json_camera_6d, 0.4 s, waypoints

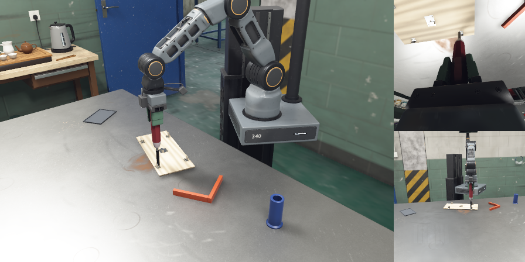R -142 -40 1183, 1 88 47, 45 41 -79, 28. Base. Camera 1477, -2 -88 -47
{"arm": {"position": [-0.142, -0.040, 1.183], "rotation": [0.893, -0.218, 0.394, 0.450, 0.414, -0.791], "gripper": 0.028}, "base": [0.000, 0.000, 0.000]}

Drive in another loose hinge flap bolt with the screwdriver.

{"arm": {"position": [-0.142, -0.040, 1.183], "rotation": [0.893, -0.221, 0.392, 0.450, 0.415, -0.791], "gripper": 0.000}, "base": [0.000, 0.000, 0.000]}
